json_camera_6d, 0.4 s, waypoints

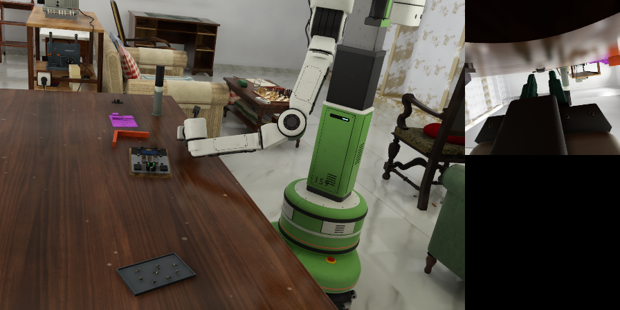R -181 -70 1788, -24 10 97, -97 -4 -24, 25. Base. Camera 629, 13 -92 -36
{"arm": {"position": [-0.181, -0.070, 1.788], "rotation": [-0.020, 0.994, -0.104, -0.971, -0.045, -0.236], "gripper": 0.025}, "base": [0.000, 0.000, 0.000]}

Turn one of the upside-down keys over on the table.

{"arm": {"position": [-0.182, -0.063, 1.791], "rotation": [-0.019, 0.994, -0.105, -0.971, -0.043, -0.236], "gripper": 0.025}, "base": [0.000, 0.000, 0.000]}
